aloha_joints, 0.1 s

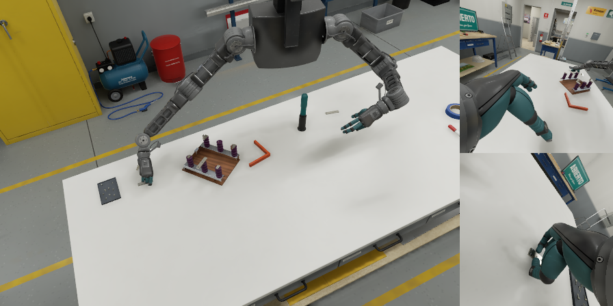R joints 0 48 22 40 86 -46 -90, 367 -774 -3, 8 -24 -97, 98 21 2, 5, tips 18 32 106, 19 60 108, 6 45 63, -10 43 56. L joints 4 48 -5 112 101 -75 -6, 408 208 267, -42 -57 -71, -76 64 -6, 96, tips 15 11 123, 24 -104 125, 6 -105 125, -10 -40 66. Torso joints 424. Base. Camera 1548 -366 1340, -70 1 -71, 10 99 -8
[0.067, 0.845, -0.092, 1.947, 1.767, -1.306, -0.110, 1.00, 0.015, 0.011, 0.123, 0.024, -0.104, 0.125, 0.006, -0.105, 0.125, -0.010, -0.040, 0.066, -0.007, 0.831, 0.391, 0.705, 1.507, -0.806, -1.568, 0.05, 0.018, 0.032, 0.106, 0.019, 0.060, 0.108, 0.006, 0.045, 0.063, -0.010, 0.043, 0.056, 0.424, 0.000, 0.000, 0.000]

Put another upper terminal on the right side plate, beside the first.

[0.069, 0.845, -0.093, 1.947, 1.766, -1.306, -0.110, 1.00, 0.015, 0.010, 0.124, 0.024, -0.105, 0.125, 0.006, -0.105, 0.125, -0.010, -0.040, 0.067, -0.026, 0.837, 0.396, 0.732, 1.505, -0.807, -1.547, 0.00, 0.018, 0.037, 0.104, 0.019, 0.054, 0.105, 0.006, 0.045, 0.063, -0.010, 0.042, 0.056, 0.424, 0.000, 0.000, 0.000]
